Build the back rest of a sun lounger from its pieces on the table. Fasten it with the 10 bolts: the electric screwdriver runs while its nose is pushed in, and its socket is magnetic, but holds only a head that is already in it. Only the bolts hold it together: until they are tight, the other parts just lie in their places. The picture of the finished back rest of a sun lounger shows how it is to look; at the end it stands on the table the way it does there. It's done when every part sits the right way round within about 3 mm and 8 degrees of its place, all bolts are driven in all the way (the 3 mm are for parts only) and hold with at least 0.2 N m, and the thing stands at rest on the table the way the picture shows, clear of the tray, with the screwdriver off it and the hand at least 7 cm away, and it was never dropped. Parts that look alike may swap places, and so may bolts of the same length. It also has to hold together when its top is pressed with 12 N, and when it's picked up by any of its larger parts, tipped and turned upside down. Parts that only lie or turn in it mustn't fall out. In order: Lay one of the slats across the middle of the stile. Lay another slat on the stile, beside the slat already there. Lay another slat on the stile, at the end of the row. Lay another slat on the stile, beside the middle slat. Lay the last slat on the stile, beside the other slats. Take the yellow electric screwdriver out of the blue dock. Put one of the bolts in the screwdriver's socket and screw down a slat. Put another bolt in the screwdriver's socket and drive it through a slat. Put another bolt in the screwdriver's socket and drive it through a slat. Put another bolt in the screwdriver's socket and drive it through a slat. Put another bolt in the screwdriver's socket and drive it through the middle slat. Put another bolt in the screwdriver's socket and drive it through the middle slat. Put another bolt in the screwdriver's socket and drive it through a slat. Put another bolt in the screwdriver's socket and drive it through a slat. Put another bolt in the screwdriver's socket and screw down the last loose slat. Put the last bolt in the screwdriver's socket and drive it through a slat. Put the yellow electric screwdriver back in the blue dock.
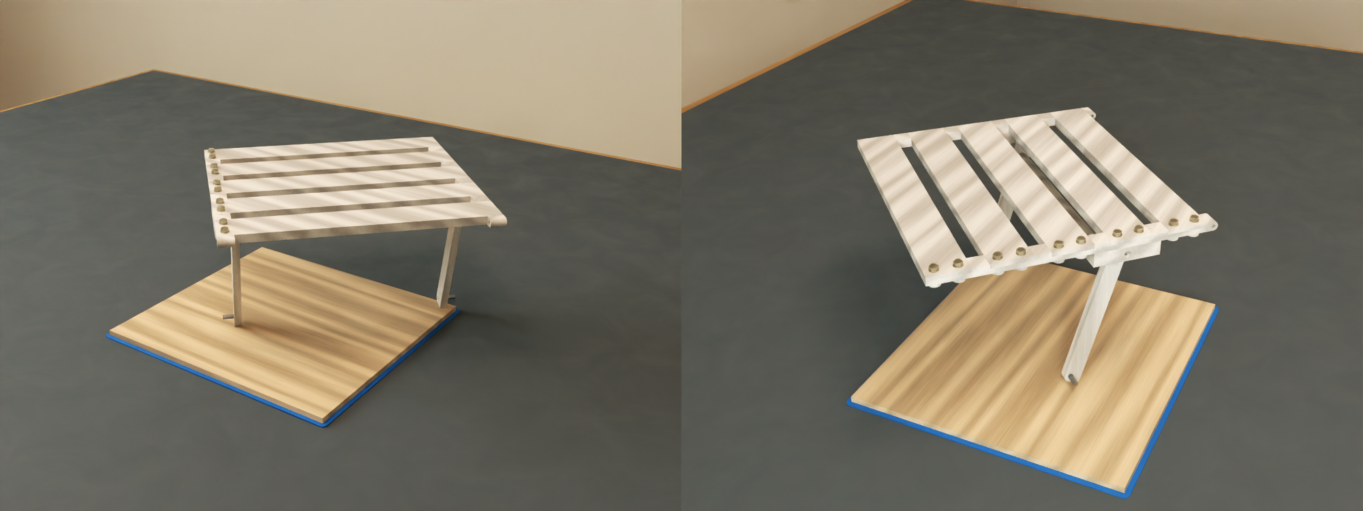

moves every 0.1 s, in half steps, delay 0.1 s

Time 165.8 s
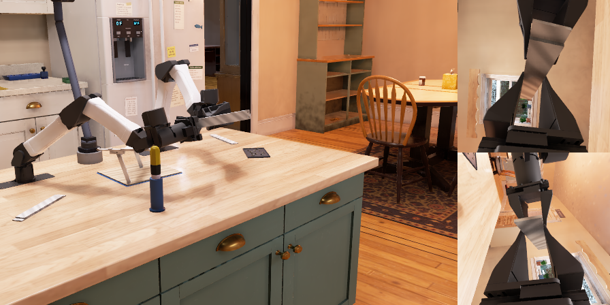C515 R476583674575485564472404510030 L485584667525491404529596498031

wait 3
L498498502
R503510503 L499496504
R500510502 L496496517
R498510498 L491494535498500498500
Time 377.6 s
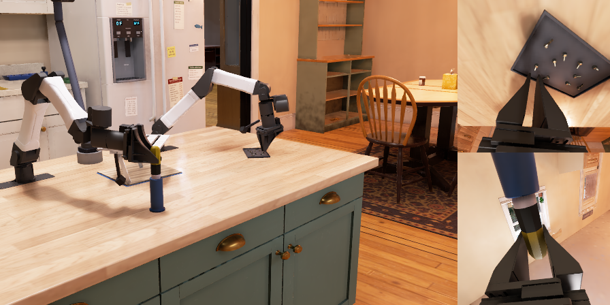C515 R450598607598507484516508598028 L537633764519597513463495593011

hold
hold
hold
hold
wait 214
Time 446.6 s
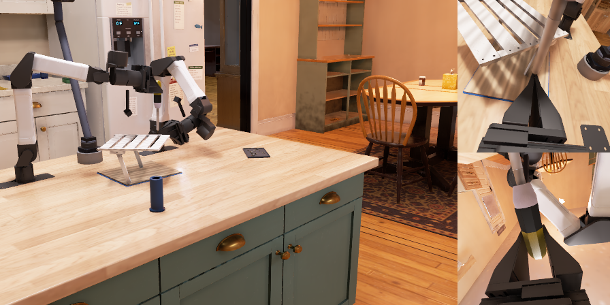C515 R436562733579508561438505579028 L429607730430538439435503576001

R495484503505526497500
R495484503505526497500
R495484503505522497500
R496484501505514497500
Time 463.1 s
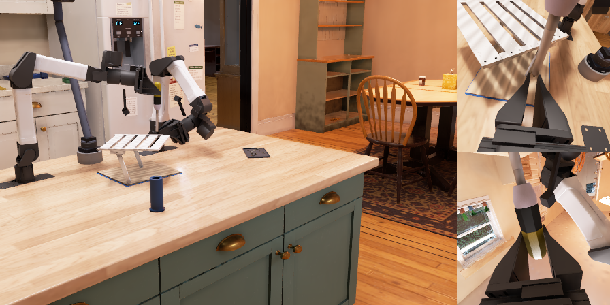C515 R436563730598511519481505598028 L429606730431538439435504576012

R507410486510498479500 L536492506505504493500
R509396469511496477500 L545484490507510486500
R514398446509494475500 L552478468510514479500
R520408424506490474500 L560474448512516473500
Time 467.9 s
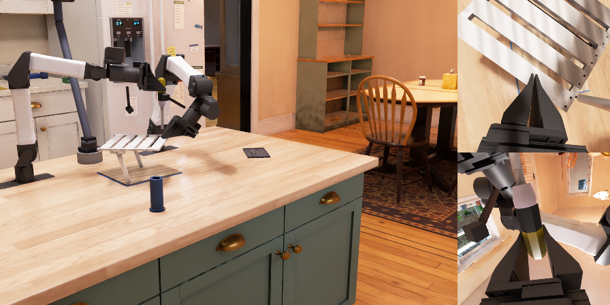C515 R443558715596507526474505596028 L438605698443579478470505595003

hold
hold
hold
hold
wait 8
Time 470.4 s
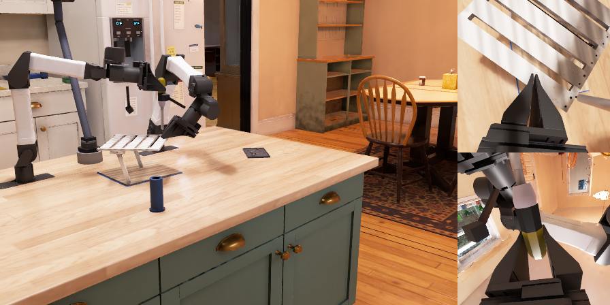C515 R443558715596507526474505596028 L438605698443579478470505595003

hold
hold
hold
hold
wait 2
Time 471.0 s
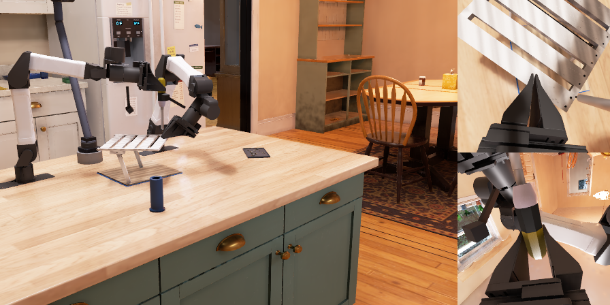C515 R443558715596507526474505596028 L438605698443579478470505595003

hold
hold
hold
hold
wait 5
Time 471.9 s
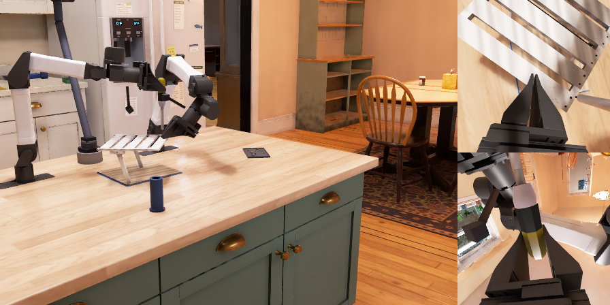C515 R443558715596507526474505596028 L438605698443579478470505595003

hold
hold
hold
hold
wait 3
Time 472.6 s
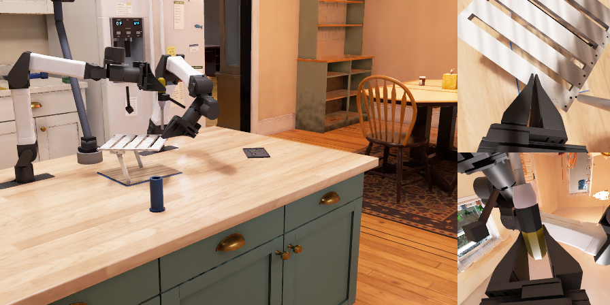C515 R443558715596507526474505596028 L438605698443579478470505595003

hold
hold
hold
hold
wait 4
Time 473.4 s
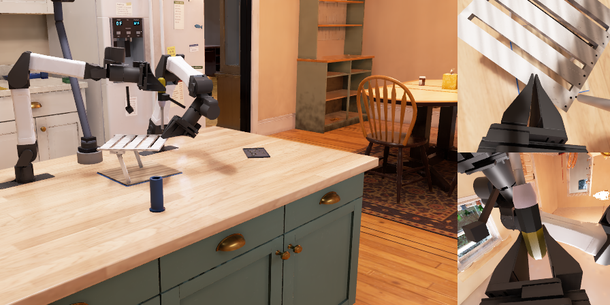C515 R443558715596507526474505596028 L438605698443579478470505595003

hold
hold
hold
hold
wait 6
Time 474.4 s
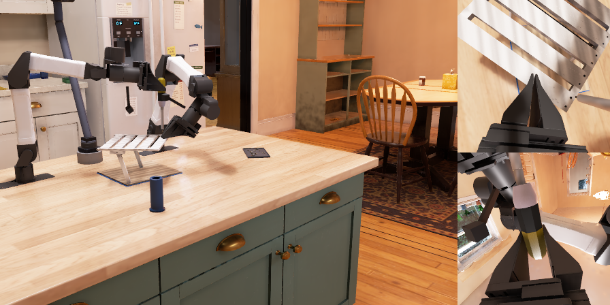C515 R443558715596507526474505596028 L438605698443579478470505595003

hold
hold
hold
hold
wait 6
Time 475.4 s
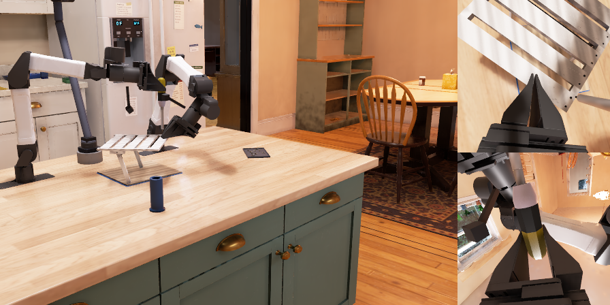C515 R443558715596507526474505596028 L438605698443579478470505595003

hold
hold
hold
hold
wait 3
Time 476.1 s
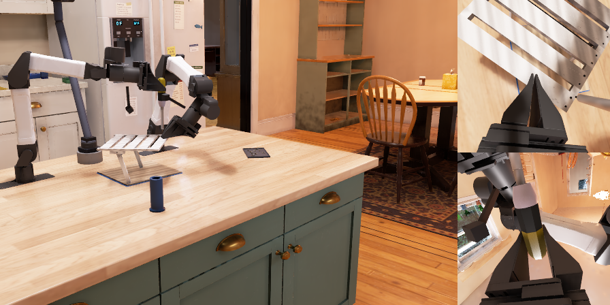C515 R443558715596507526474505596028 L438605698443579478470505595003

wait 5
R500440498
R506454501502500483500
R511466504503500485500
R513474503501500487500
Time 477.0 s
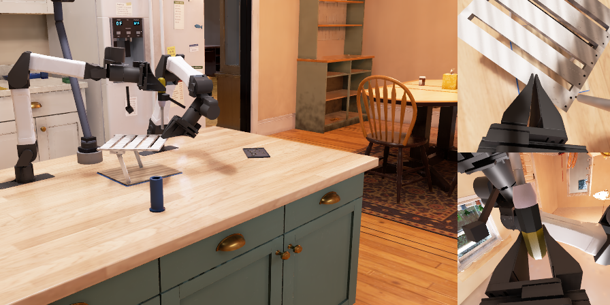C515 R443558715596507526474505596028 L438605698443579478470505595003

R515478501501500487500
R513476501501500487500
R509472504503500487500
R509470502503500487500
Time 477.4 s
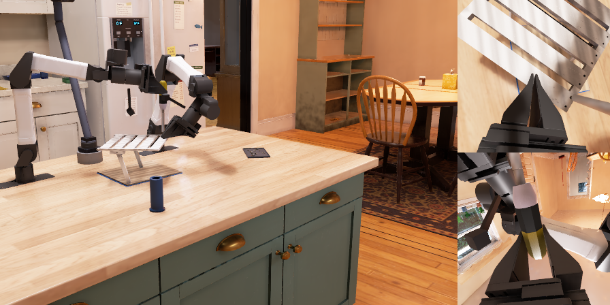C515 R444561715596510526474505596028 L438605698443579478470505595003

R508470500503500487500
R508472500504500489500
R507476503
R509478504504500491500
R511482502
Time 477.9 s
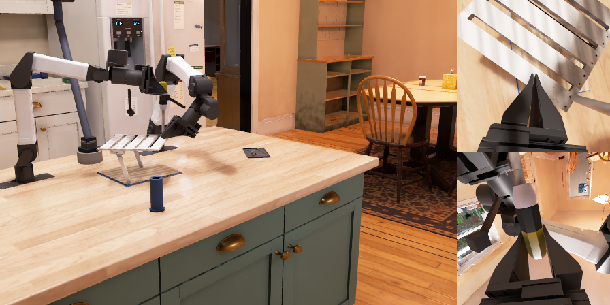C515 R444561715596510526474505596028 L438605698443579478470505595003

R511484502503500493500
R509486504
hold
hold
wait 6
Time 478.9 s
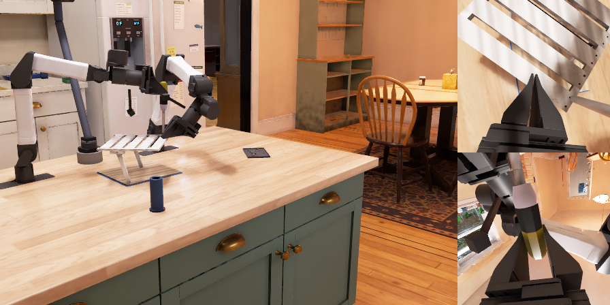C515 R444561715596510526474505596028 L438605698443579478470505595003

hold
hold
hold
hold
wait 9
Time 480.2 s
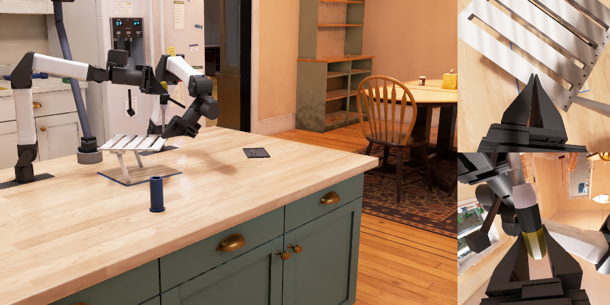C515 R444561715596510526474505596028 L438605698443579478470505595003

hold
hold
hold
hold
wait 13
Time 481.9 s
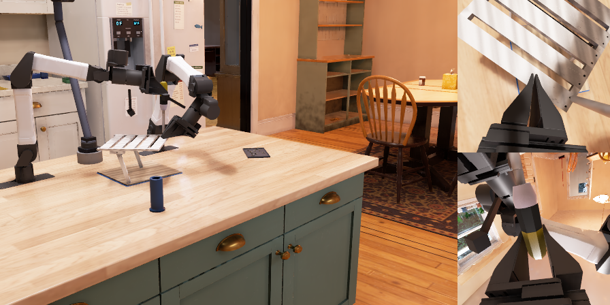C515 R444561715596510526474505596028 L438605698443579478470505595003

hold
hold
hold
hold
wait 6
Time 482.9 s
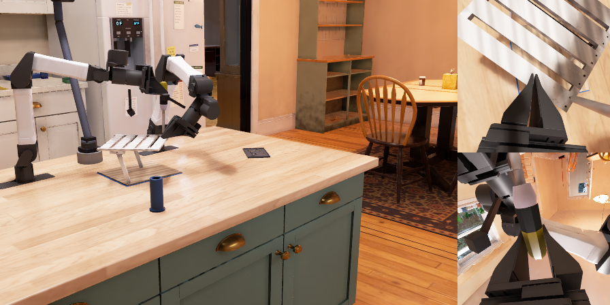C515 R444561715596510526474505596028 L438605698443579478470505595003

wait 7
R507480503502500491500
R505470503504500489500
R502458500505500487500
R498446498507500484500
R494440501
R494438501
R494442499507500484500
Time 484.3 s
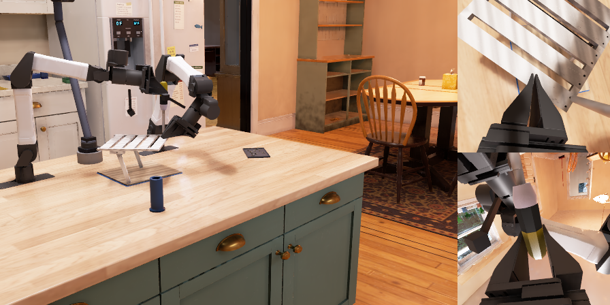C515 R444561715596510526474505596028 L438605698443579478470505595003

R496448499507500486500
R498456500
R501464504506500488500
R501470504506500490500
R502476500505500493500
R502482502
R503486503
R504488501503500495500
R505492503
R506494501502500498500
R507498505
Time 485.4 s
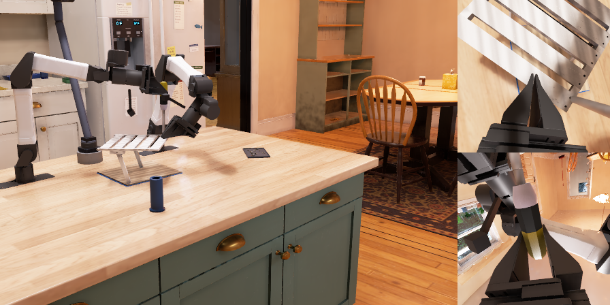C515 R444561715596510526474505596028 L438605698443579478470505595003

hold
R506498501
hold
hold
hold
R507500503
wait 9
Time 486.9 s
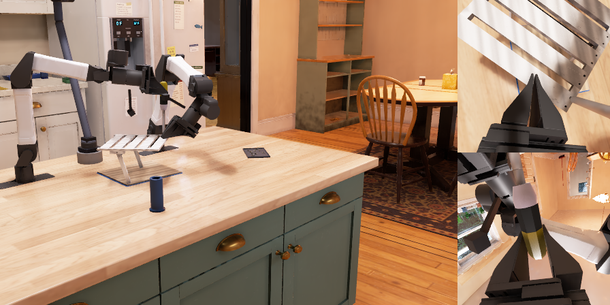C515 R444561715596509526474505596028 L438605698443579478470505595003

hold
hold
hold
hold
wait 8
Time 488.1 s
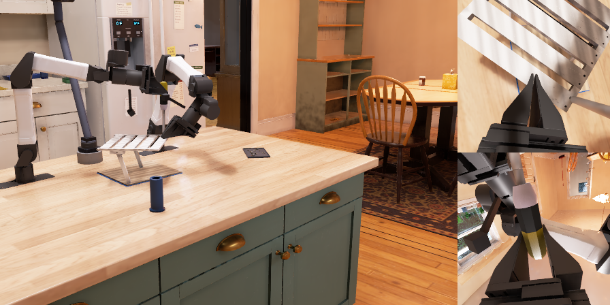C515 R444561715596509526474505596028 L438605698443579478470505595003

hold
hold
hold
hold
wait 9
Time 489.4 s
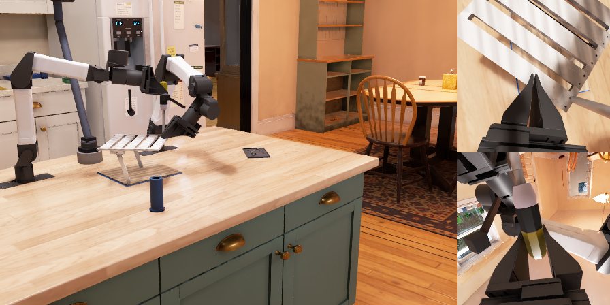C515 R444561715596509526474505596028 L438605698443579478470505595003

hold
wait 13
R507498503
R504488501503500495500
R502474502504500491500
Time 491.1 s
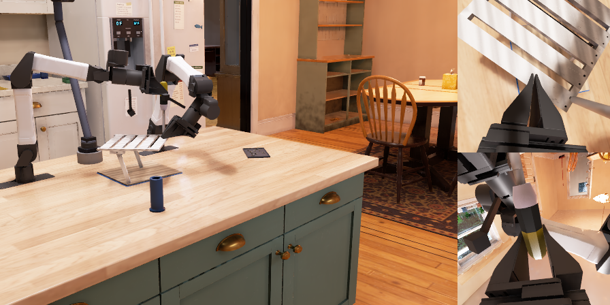C515 R444561715596509526474505596028 L438605698443579478470505595003

R498458502506500488500
R496442499507500484500
R496438499506500482500
R492438502
R494444499507500484500
R494450501507500486500
R497458503508500488500
R500466502506500490500
R503472503
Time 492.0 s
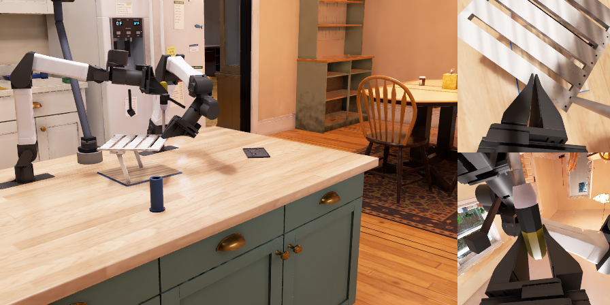C515 R444561715596509526474505596028 L438605698443579478470505595003

R503478503505500493500
R503482505
R505486503503500495500
R504490501
R505494503
R505496503502500498500
R505498505
hold
R506498501
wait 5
